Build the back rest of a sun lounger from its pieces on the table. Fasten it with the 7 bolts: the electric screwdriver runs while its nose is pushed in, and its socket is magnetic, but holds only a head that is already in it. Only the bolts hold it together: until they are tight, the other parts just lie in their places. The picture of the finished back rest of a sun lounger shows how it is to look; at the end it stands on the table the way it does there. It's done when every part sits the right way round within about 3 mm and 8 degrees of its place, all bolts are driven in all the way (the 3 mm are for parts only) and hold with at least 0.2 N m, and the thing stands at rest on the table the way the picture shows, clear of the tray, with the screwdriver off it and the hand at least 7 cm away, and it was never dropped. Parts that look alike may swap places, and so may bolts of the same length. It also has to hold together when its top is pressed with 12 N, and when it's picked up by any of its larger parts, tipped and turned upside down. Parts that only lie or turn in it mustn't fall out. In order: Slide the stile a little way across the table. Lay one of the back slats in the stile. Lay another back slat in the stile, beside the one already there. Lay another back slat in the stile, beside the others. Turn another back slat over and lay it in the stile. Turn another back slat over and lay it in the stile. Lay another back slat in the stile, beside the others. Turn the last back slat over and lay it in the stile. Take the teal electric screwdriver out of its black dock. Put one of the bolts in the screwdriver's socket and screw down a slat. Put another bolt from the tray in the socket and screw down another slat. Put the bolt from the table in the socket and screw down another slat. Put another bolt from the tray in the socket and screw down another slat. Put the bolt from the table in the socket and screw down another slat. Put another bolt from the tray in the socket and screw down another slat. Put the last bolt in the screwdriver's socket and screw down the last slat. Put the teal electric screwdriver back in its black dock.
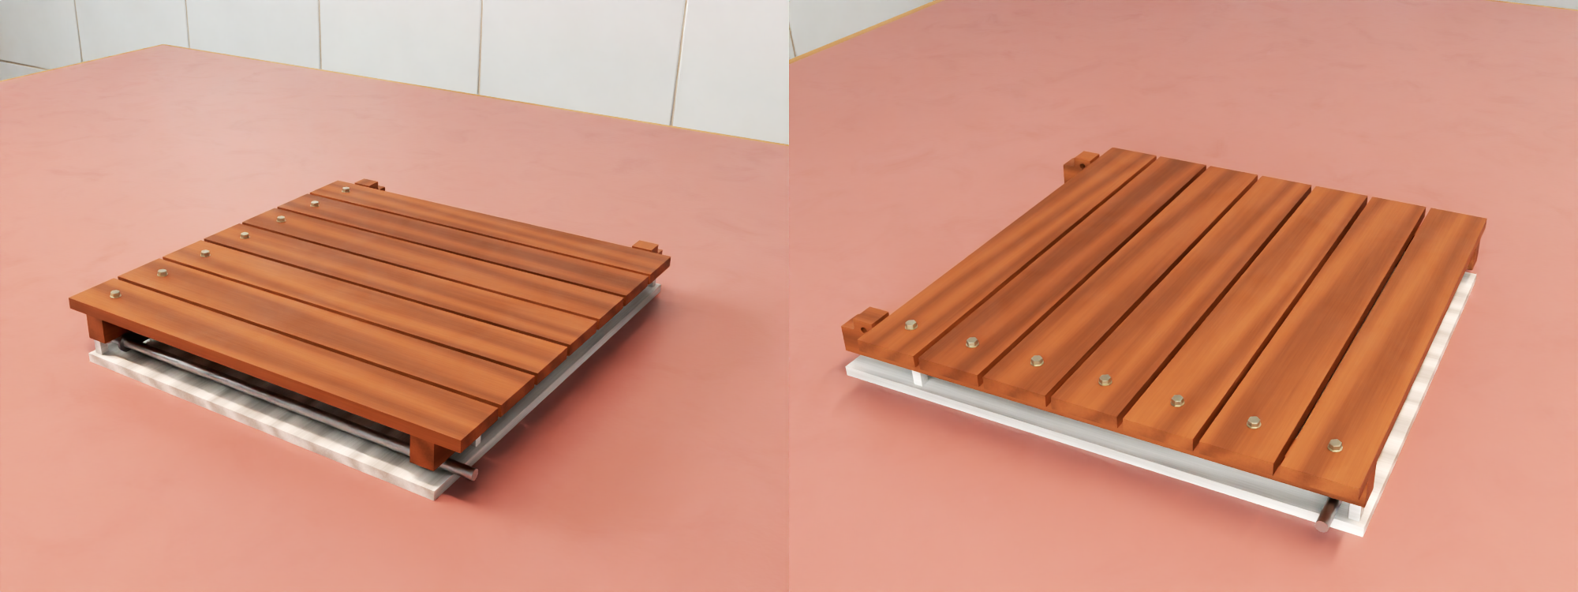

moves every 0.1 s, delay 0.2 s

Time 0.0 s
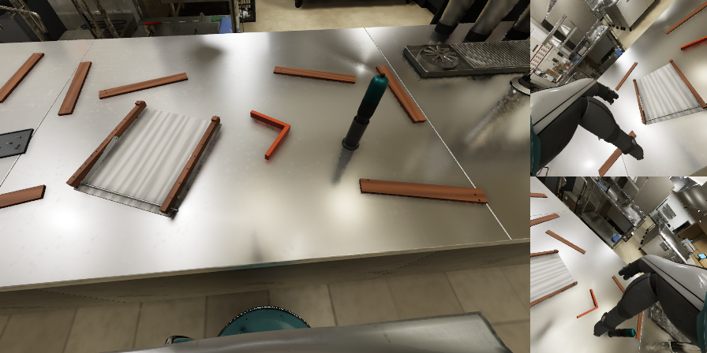C557 R487506331501600500491500600096t515488623i521606624m504606625e549500299 L398539295500600500509500400096t515512623i521394624m504394625e365533222 E495557

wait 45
E502497
E510483
E519467
E522462
E515473
hold
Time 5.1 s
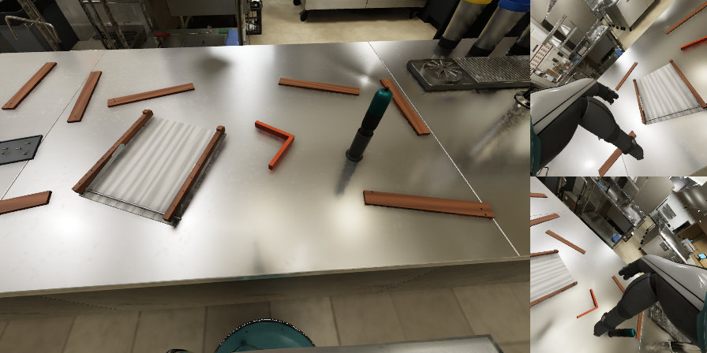C555 R490507331501600500494500600096t515488623i521606624m504606625e550501298 L400540296500600500507500400096t515512623i521394624m504394625e365533224 E496555

hold
hold
hold
hold
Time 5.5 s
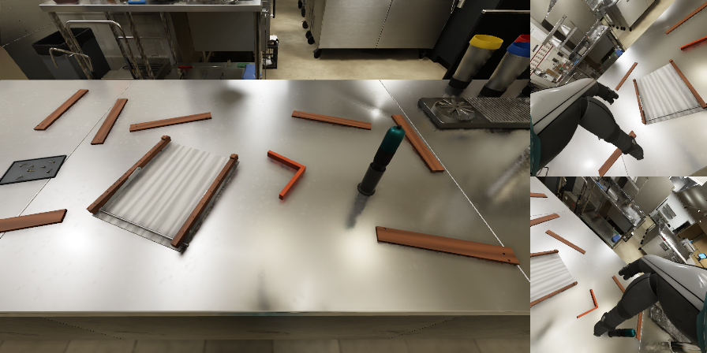C548 R496509330501600500500500600096t515488623i521606624m504606625e554503293 L404542301500600500500500400096t515512623i521394624m504394625e365535232 E500548

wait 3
Lm500503500
Li498500500m500520498
Li496500500m500547483
Li495500500m502555459
Lm502538455
Li498500500m502514469
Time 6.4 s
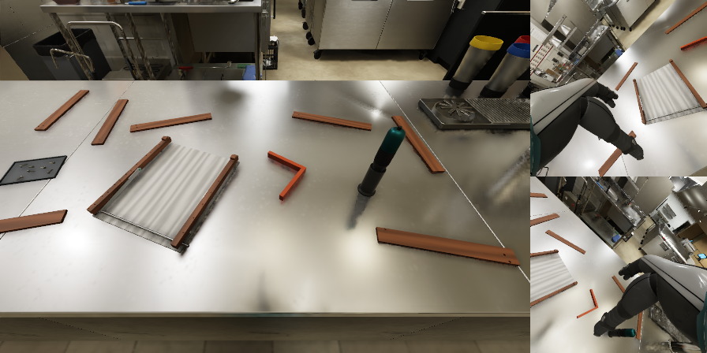C548 R496509330501600500500500600096t515488623i521606624m504606625e554503293 L404542301500600500500500400090t515512623i519394624m504419621e365535232 E500548

hold
Lm500500496
hold
hold
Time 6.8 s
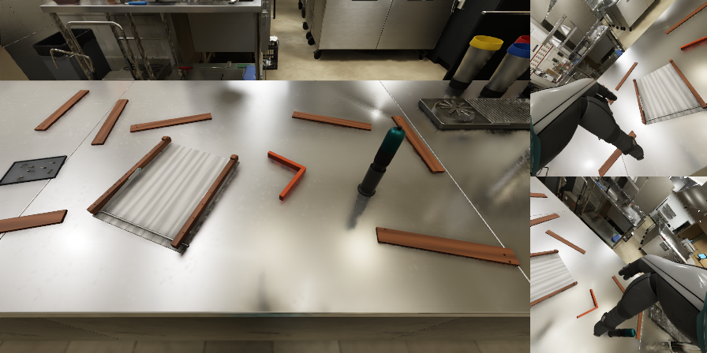C548 R496509330501600500500500600096t515488623i521606624m504606625e554503293 L404542301500600500500500400072t515512623i516395624m506456576e365535232 E500548

hold
Ri499500500m500490500
Ri497500500m500466493
Ri495500500m501446471
Ri495500500m502452457
Rm502475463
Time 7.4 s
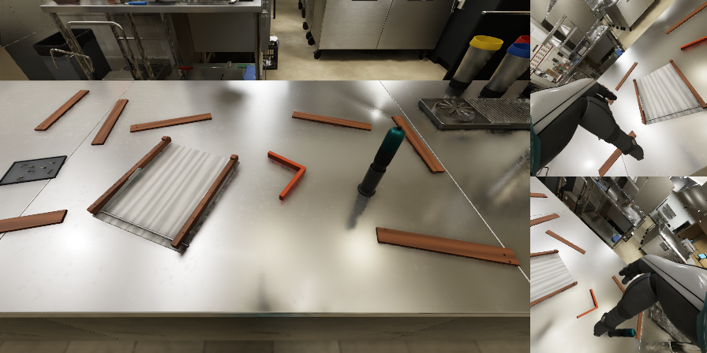C548 R496509330501600500500500600090t515488623i519606624m504581621e554503293 L404542301500600500500500400072t515512623i516394624m506456575e365535232 E500548

hold
Rm500498493
Rm500499494
Rm500500496
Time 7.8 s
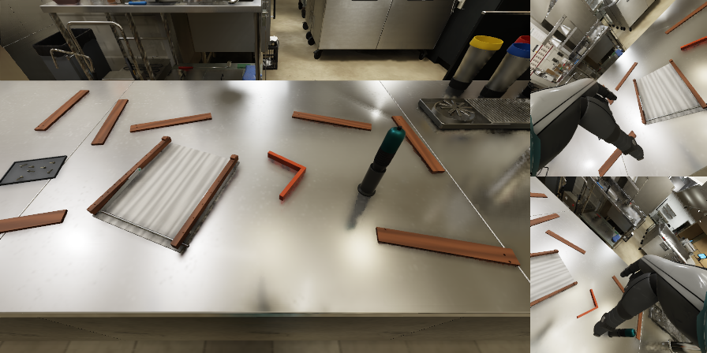C548 R496509330501600500500500600071t515488623i515605624m506544579e554503293 L404542301500600500500500400072t515512623i516394624m506456575e365535232 E500548

Rt500501500i500496501 Lt500499500i500501500
Rt500506502i500488502 Lt500494502i500506502
Rt500511501i500484498 Lt500489501i500511501
Rt500514500i500486494 Lt500486500i500515498
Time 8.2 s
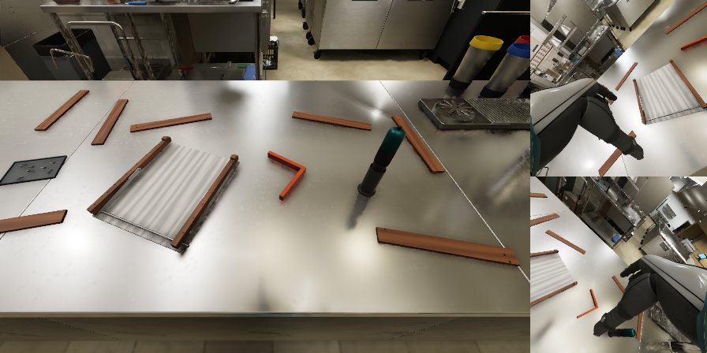C548 R496509330501600500500500600069t515489623i515603624m506544575e554503293 L404542301500600500500500400070t515511623i516396624m506456575e365535232 E500548

Rt500511497i500489487 Lt500489498i500511496
Rt500509493i501490485 Lt500491493i500510489
Rt500511486i500496492 Lt500489486i500511484
Rt501511487i500499498 Lt500490485i499504492
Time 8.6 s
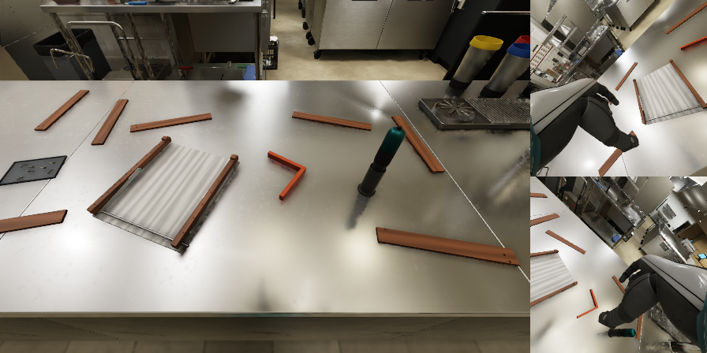C548 R496509330501600500500500600043t515504623i515582615m506544575e554503293 L404542301500600500500500400046t515496623i516413622m506456575e365535232 E500548

Rt500509499i501493496m500500498 Lt500496491i500503493
Rt501514502i503484493m500500497 Lt499499498i500500499
Rt501520499i503481491m500500497 Lt500495500i501506498m500500498
Rt500497493i499507502m500500501 Lt501489498i502510497m500500497
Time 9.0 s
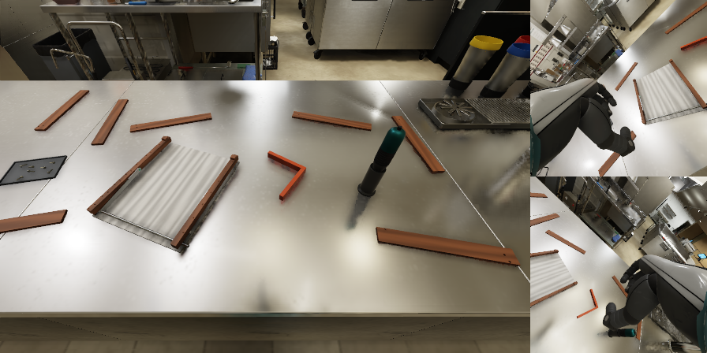C548 R496509330501600500500500600027t516517613i516574607m506544573e554503293 L404542301500600500500500400032t516485609i516421609m506456575e365535232 E500548

Lt501488497i502511496m500500497
Lt500503498i499495500m500500501
Rm500500501
hold
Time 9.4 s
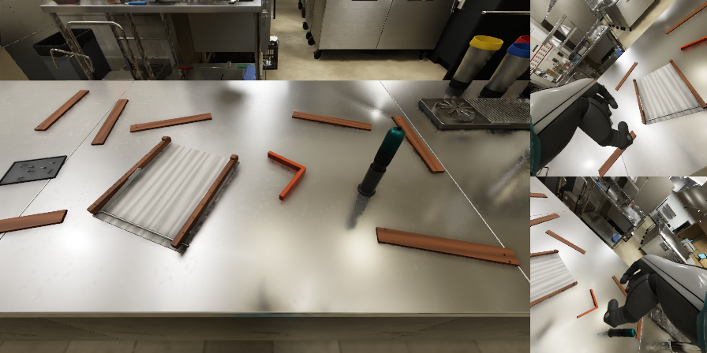C548 R496509330501600500500500600025t516519608i516576607m506544573e554503293 L404542301500600500500500400016t516475607i517431606m506456572e365535232 E500548

Lm500500501
hold
Lt500501500
hold
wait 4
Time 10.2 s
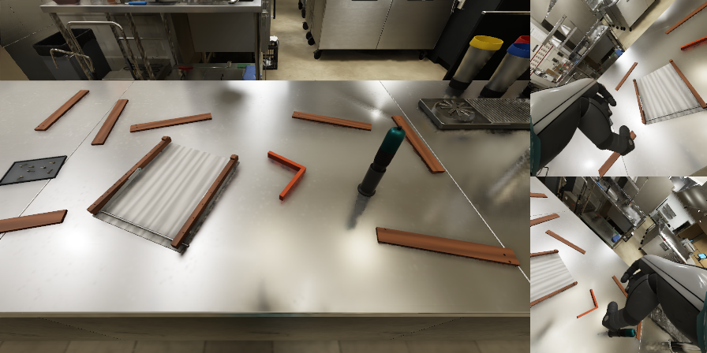C548 R496509330501600500500500600029t516517607i516578608m506544574e554503293 L404542301500600500500500400030t516484607i516422608m506456574e365535232 E500548

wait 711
E489494
E465483
E432467
E400453
E377442
E367437
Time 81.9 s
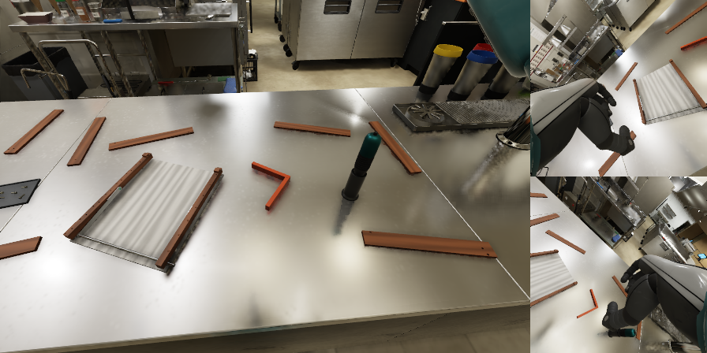C546 R488510329501600500492500600029t516517607i516578608m506544574e549504297 L398543293500600500508500400030t516484607i516422608m506456574e365536220 E495546

E372439
E391448
E422463
E456480
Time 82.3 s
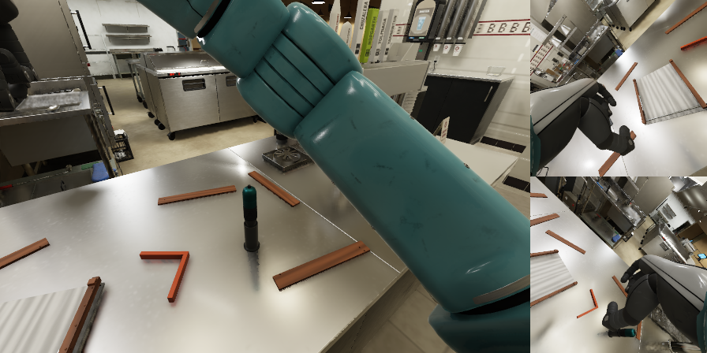C529 R434516302500600500437500578029t516517607i516578608m506544574e503510310 L381549222500600500563500423030t516484607i516422608m506456574e395542143 E461529

hold
hold
hold
hold
